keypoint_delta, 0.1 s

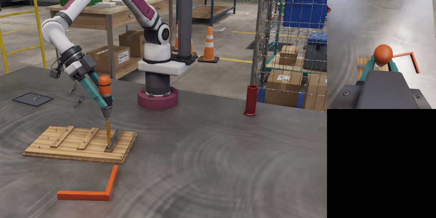R -168 378 897, 58 79 -20, -32 0 -95, 34. Camera 1318, 0 41 91, 100 1 0

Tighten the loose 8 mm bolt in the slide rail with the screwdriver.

R499501501490499467512499532
